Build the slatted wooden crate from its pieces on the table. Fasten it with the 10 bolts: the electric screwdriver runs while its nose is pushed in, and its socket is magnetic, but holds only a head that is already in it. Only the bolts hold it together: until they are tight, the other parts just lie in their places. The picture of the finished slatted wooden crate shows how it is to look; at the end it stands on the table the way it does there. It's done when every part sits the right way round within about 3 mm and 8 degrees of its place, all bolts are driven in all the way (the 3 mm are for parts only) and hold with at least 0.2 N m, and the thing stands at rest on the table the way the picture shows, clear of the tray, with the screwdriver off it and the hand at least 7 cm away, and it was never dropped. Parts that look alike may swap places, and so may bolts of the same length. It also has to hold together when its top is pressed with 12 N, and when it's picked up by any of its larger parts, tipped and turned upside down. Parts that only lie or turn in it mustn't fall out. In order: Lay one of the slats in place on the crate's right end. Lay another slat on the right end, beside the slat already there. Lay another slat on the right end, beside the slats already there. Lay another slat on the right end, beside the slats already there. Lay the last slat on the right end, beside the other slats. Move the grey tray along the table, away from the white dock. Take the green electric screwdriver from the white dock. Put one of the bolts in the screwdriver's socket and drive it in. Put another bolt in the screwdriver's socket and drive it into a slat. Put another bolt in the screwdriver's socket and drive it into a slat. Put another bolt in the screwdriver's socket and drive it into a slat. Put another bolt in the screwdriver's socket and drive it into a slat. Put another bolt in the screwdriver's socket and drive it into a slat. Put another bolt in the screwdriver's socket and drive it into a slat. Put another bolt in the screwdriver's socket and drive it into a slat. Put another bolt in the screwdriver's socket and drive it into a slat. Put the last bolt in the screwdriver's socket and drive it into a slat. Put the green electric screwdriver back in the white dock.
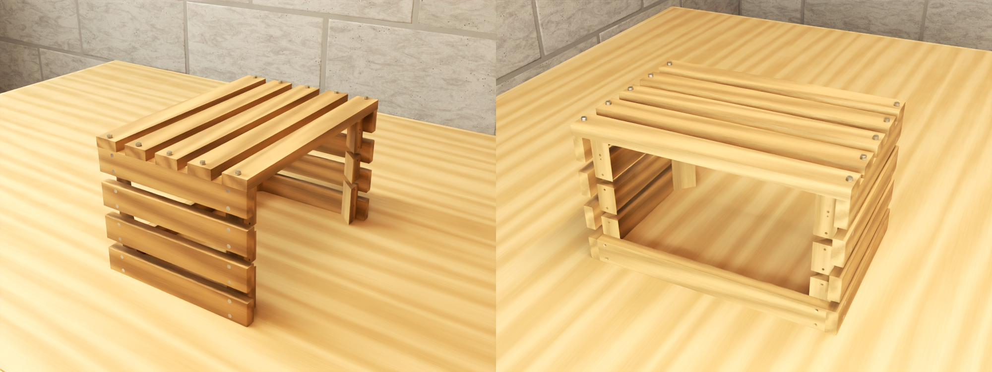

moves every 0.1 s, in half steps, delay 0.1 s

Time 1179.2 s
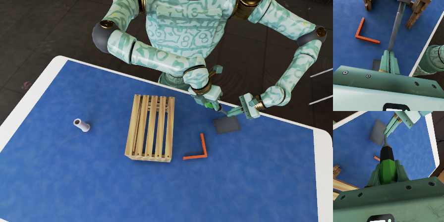C566 R552646320549586484569451447034e458589352 L581679326430571491485498599001e657617389

hold
hold
hold
hold
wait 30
L499500502500500500515
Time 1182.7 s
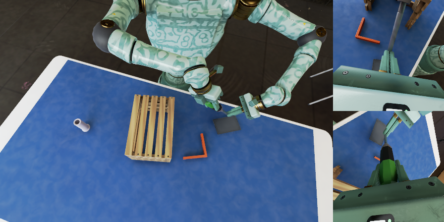C566 R552646319549586485569451447034e459589352 L581679326430571491485498599001e657617389

L499500502500500500507
hold
R499496502501500498500
hold
R497494501 L506494502
R494492500 L511488504
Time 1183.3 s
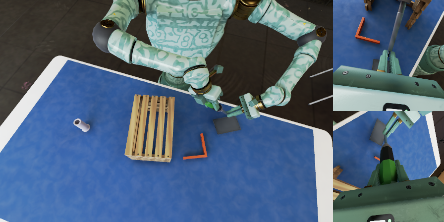C566 R552646319549586485569452446034e458589352 L581679326430571491485498599007e657616390

R485484499 L518480504501504496500
R474478495499500502500 L523476506501510492500
R457472484498502506500 L528476506500516487500
R443470475498502510500 L528476506501522481500
R430472465498502512500 L528478506501526479500
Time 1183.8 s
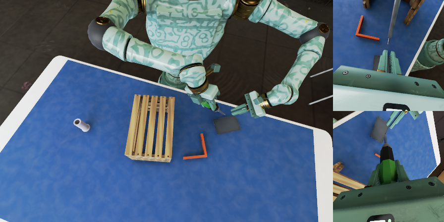C566 R545641317546588484571454446034e453586354 L587674327434575497494498600007e658613390

R419474459498504516500 L528480504500528477500
R414476455497504518500 L528480504498530476500
R413476453497502520500 L529478502496530475500
R410476454497504520500 L529480502496530475500
R410474454497504520500 L529478502496530477500
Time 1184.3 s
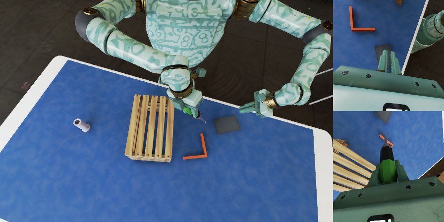C566 R525636307532593482576464446034e447582356 L594669328451587509517499599007e656609386

R410474454497504520500e488480510 L529478502494530476500
R412478456497502520500 L529478502492530476500
R410480456497504520500 L530476500489530477500
R412484456497504520500 L528476500489528479500
R412484455497504520500 L529476498489530479500
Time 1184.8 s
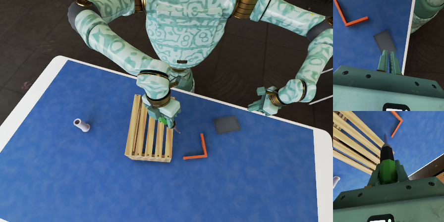C566 R499630294512597479580478444034e444578358 L603663329476596513545500589007e654601383

R412486455497502520500 L530478499489530479500
R412486455497502520500 L528478500488528481500
R412488456499504521500 L526478499487526482500
R414494457499504521500 L522482499488522485500
R417500459497504518500 L515486499492516488500
